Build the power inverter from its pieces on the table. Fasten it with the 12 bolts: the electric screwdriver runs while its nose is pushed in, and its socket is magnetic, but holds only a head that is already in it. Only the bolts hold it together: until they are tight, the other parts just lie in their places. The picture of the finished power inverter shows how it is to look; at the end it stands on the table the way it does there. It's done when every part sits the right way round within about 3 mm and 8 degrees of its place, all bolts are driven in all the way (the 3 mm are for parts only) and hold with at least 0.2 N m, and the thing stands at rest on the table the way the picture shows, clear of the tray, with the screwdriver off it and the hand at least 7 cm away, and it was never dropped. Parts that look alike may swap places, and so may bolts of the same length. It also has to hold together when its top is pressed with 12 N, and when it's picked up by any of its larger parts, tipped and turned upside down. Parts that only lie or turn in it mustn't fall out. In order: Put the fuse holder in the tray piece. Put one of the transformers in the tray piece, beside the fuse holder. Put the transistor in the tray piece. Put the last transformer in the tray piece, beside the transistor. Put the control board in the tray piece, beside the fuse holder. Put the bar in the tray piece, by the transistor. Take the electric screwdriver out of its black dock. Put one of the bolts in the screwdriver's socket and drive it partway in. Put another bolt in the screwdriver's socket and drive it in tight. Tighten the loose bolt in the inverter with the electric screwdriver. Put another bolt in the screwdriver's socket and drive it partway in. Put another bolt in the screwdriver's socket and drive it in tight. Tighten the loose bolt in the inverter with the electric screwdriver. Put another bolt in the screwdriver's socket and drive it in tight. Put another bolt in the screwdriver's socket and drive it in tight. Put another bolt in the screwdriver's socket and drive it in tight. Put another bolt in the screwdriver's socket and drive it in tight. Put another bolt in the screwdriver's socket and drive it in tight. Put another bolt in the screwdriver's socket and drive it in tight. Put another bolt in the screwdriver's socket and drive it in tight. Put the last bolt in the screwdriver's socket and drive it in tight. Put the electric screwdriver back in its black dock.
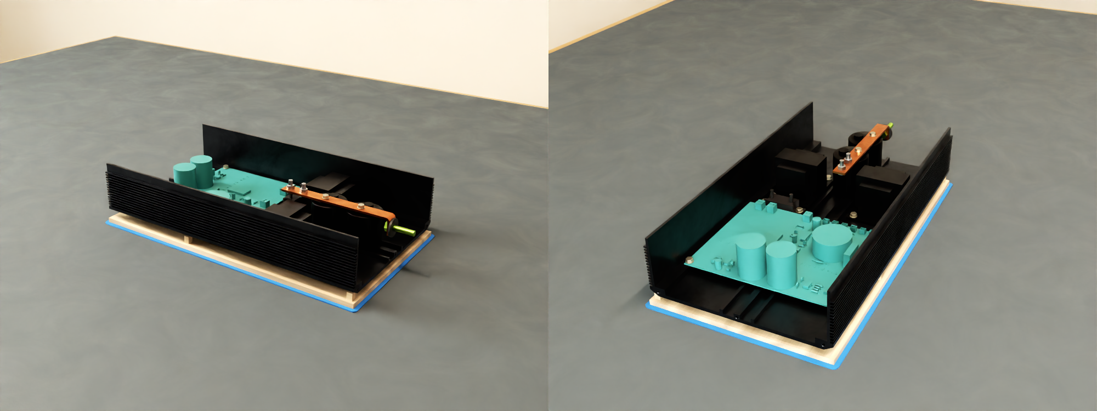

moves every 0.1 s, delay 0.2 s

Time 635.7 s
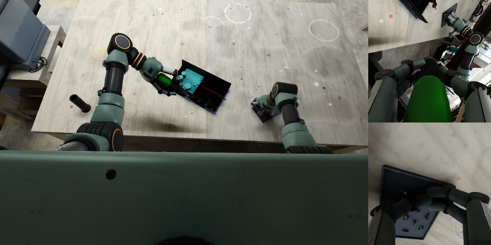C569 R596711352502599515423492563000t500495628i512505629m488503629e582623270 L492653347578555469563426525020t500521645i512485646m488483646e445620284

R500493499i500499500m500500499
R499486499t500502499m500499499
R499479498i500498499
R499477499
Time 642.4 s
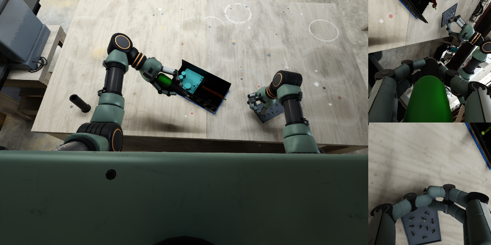C569 R577693346481598502475494597000t500495628i512504630m488504630e580625266 L492653347578555469563426525020t500521645i512485646m488483646e445620284

R458486486479534511500t500503498
R458486487477533510500i500497499m500497499
R458484487475533508500t500504498
R459485487474531506500i500496498m500497498
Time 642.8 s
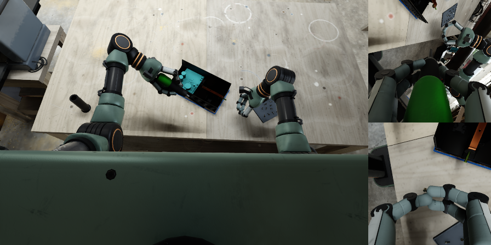C569 R558687340462592488526523594000t500495628i512504630m488504630e575626267 L492653347578555469563426525020t500521645i512485646m488483646e445620284

R458487486473529505500t500505497m500496498
R462490487475524504500
R467491489478520503500i500495498
R477493492484514502500t500505497m500496498
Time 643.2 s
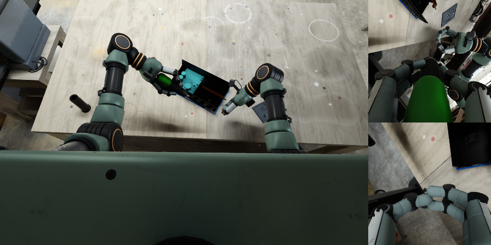C569 R540682334446581475558557559000t500496629i512504630m488503630e568626268 L492653347578555469563426525020t500521645i512485646m488483646e445620284

R487495494490508501500
Ri500496498m500497498
R499498498499501500500t500504498
R500499499
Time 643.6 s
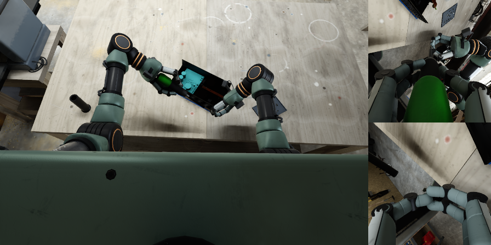C569 R531679331440573469565568534000t500496629i512504630m488503630e565626269 L492653347578555469562426525020t500521645i512485646m488483646e445620284

Rm500497499
hold
hold
Ri500497498m500498498
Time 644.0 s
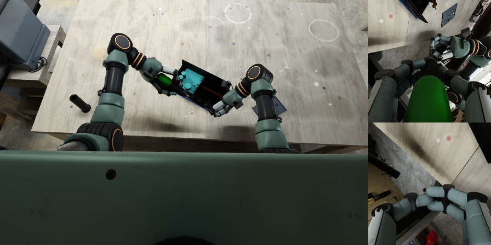C569 R531679331440573469565568534000t500496629i512504630m488503630e565626269 L492653347578555469562426525020t500521645i512485646m488483646e445620284

Rt500503498
hold
Rt500504497i500496498m500497498
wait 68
R497497500 L500498499502501499500
R493494501 L500498500504503498500
R490490502 L500498500508505497500
R488489503500500501500 L500498499511507496500
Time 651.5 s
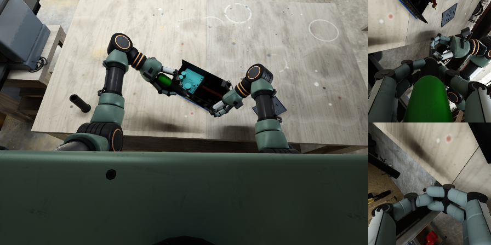C569 R530679331440573469565568534000t500496629i512504630m488503630e564626269 L492653347578555469562425523020t500521645i512485646m488483646e445620285

R488490503 L500498498511507496500
R490492502 L500498499511507496500
R494495501 L500498499508505497500
R497496500 L500498499504503498500
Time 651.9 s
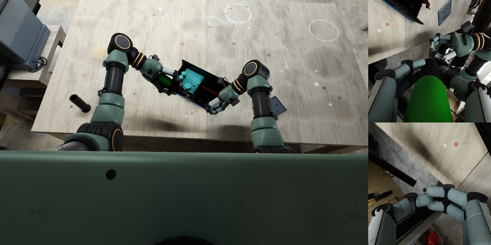C569 R526675333439573469565568534000t500496629i512504630m488503630e561626270 L493652347578555470559419505020t500521645i512485646m488483646e445620284

hold
hold
hold
hold
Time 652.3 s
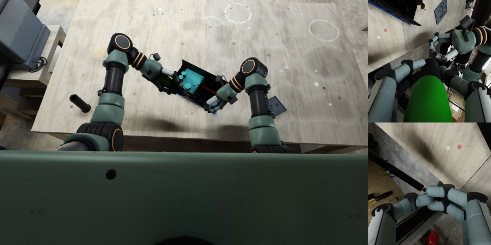C569 R524674333439573469565569534000t500496629i512504630m488503630e560626271 L493652347578555470557418498020t500521645i512485646m488483646e445620284

hold
hold
hold
hold
Lm500527486
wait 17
R500498500
R500497501
R499497501
hold
R499498499 L500499499501500500500
R499498498 L500498499502501500500
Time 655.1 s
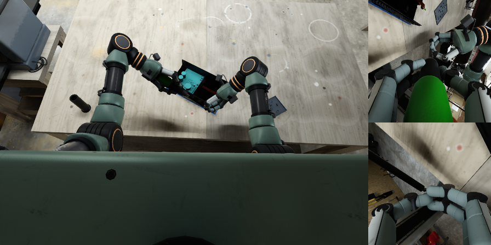C569 R524673334439573469565569534000t500496629i512504630m488503630e560626271 L493652347578555470557418498020t500521645i512485646m488483646e445620284

R499499498 L500498498502501500500
R499500498 L499498499502501499500
L499499499502501499500
R500499499 L500499499502501499500
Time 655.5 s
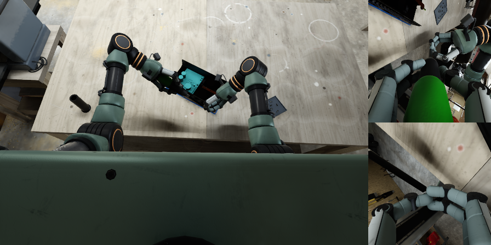C569 R524673334439573469565568534000t500496629i512504630m488503630e559626271 L493652347578555470557418496020t500521645i512485646m488483646e445620284

L500498499502501499500
R501498500 L500498498502501500500
R500497500 L500498498502501500500
L500498498502501499500
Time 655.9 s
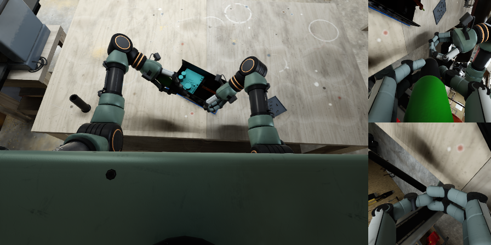C569 R524673334439573469565569534000t500496629i512504630m488503630e559626271 L493653347578555470555417493020t500521645i512485646m488483646e445620284

L500499499502502499500
R499498500 L500499499502502500500
L500499499502501500500
L500499499502501499500
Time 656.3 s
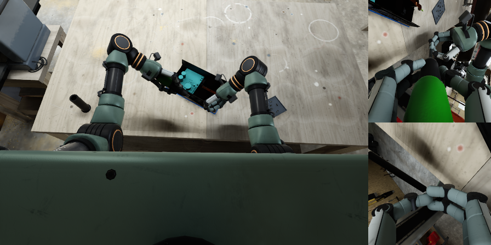C569 R524673334439573469565568533000t500496629i512504630m488503630e559626272 L493652347578555470554417489020t500521645i512485646m488483646e445620284

R499498499 L500499498502501499500m500527487
R498498499 L500499498502501500500
hold
L501499499501501500500
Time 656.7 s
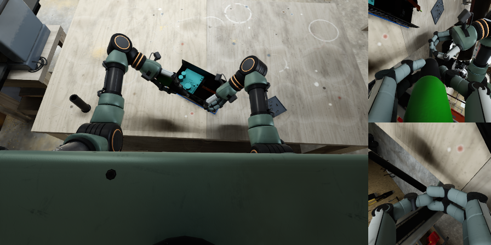C569 R524673334439573469565568533000t500496629i512504630m488503630e559626272 L492652347578555471553416486020t500521645i512485646m488483646e445620284

hold
hold
hold
Rt500503498i500497498m500497499
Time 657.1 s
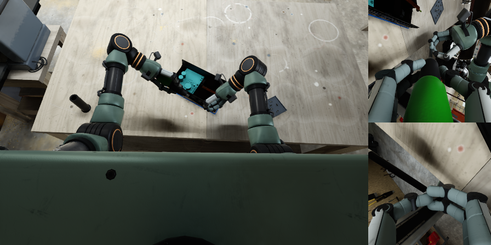C569 R523673334439573469565568533000t500496629i512504630m488503630e559626272 L492652347578555470553416485020t500521645i512485646m488483646e445620284

Rt500502499i500498499m500498500
Rt500501499m500499500
R500499499i500499499
R501500498t500500499m500499499
R502500498
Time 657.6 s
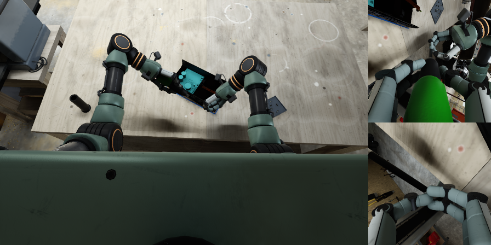C569 R523673334439573469565569534000t500496629i512504631m488504631e559626272 L493652347578555470553416485020t500521645i512485646m488483646e445620284

R502500498t500501500i500499500
R502500498t500501500
R503501498
hold
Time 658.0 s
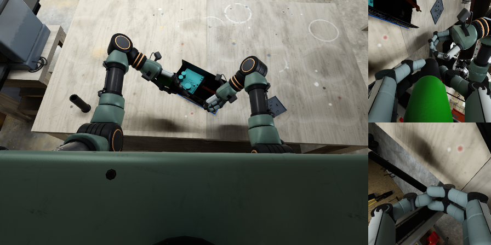C569 R524673334439573469565569534000t500495629i512504631m488504630e560626271 L493653347578555470553416485020t500521645i512485646m488483646e445620284

Rm500500499
R500499498
Rm500499500
Rm500499500
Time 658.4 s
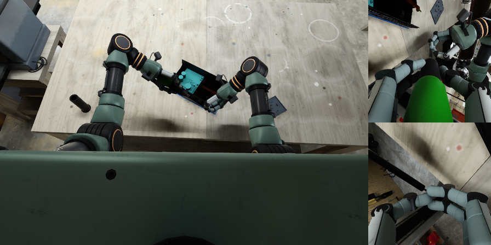C569 R525673334439573469565568534000t500495629i512504631m488504630e560626271 L493653347578555470553417485020t500521645i512485646m488483646e445620284

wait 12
Rt500498500i500501500m500501500 L498497499
Rt500494500i500505500m500505500 L495495500
Rt500492500i500508500m500508500 L491493503500500502500
L487492506501499504500
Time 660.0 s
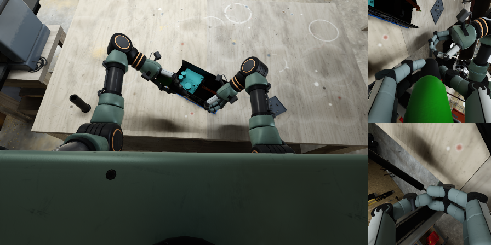C569 R525673334439573469565569534000t500493629i512506631m488505631e560626271 L492652347578555470553417485020t500521645i512485646m488483646e444620284

R500500499t500496500 L480492514502497508500
L475493521502496513500
L470493528503495518500
L467494531504495521500
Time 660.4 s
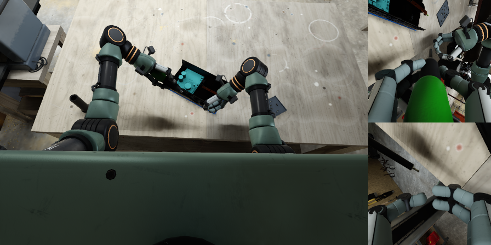C569 R525673334439573469565569534008t500487629i512512631m488512631e560626271 L483650354572565474563424485020t500521645i512485646m488483646e441617289

L465494532505495522500
L464494532506495523500
L465495532506495523500
L465495533506495523500
